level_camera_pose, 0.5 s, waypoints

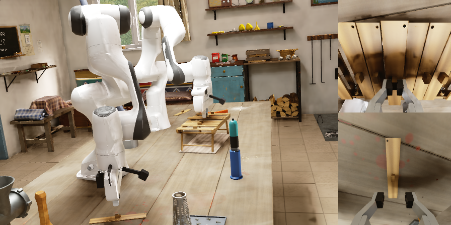R -213 505 1121, 0 100 0, 6 0 -100, 36. L 136 436 1852, 1 100 0, -38 1 -92, 7. Camera 579, -2 22 98, 100 9 0
R447626530500600500506500400036 L534609713501600500462501408007

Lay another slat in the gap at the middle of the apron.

R447626530500600501507501400036 L534612714501600500462501408000
